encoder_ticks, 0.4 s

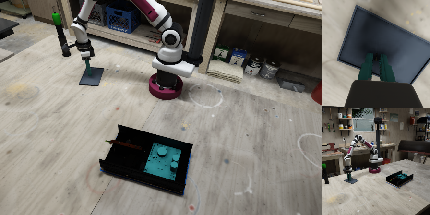R joints 79 45 104 -10 37 141, 77 -396 777, 0 0 -100, 75 66 0, 11. Camera 760 214 1432, -67 -20 -72, -36 93 8
2945,2555,3231,1937,2468,3648,11

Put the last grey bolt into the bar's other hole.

2945,2549,3231,1935,2474,3636,0
